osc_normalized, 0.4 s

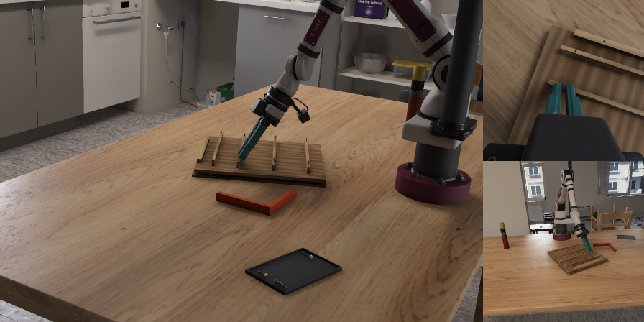R 420 171 50, 38 32 -87, 63 -77 -1, 6. Camera -309 1556 567, 44 -84 -32, -87 -49 6

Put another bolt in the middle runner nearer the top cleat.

[-0.006, -0.006, 0.016, 0.000, 0.000, 0.000, 0.92]
